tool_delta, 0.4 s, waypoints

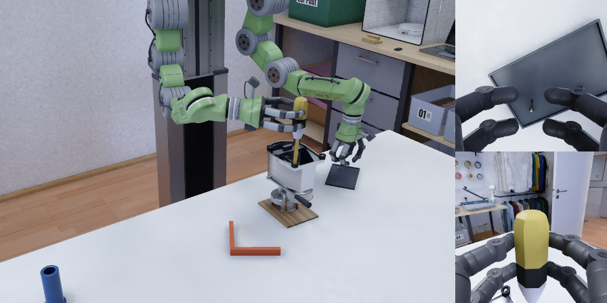R 188 495 1190, 99 7 -9, -9 0 -100, 26, tips 19 -21 145, 18 22 146, -18 21 146, -18 -21 145. L 413 797 1513, 0 100 0, -74 0 -67, 23, tips 18 20 131, 18 -20 131, -18 -20 130, -18 20 131. Base. Camera 1597, 1 45 89, 100 -1 0

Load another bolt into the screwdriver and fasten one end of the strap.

R499501500500500500486t500532484i501454471m501453470r501545473 L500500500500500500501i500500500m500501500r500499500 B500500500
